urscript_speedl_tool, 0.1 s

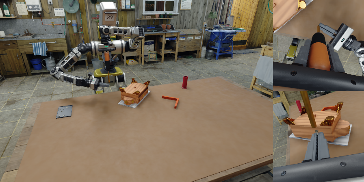R -223 526 1187, 99 15 3, 3 0 -100, 2. L -212 334 1190, 0 100 -1, -96 0 -28, 33. Base. Camera 1407, 0 44 90, 100 0 0

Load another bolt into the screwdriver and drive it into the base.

speedl(in_tool([0.005, -0.001, 0.002, 0.00, 0.00, 0.00]), a=5) # right
rq_move(254) # right
speedl(in_tool([0.009, 0.001, 0.027, 0.00, 0.00, 0.00]), a=5) # left
rq_move(254) # left
set_base([0.000, 0.000, 0.00])
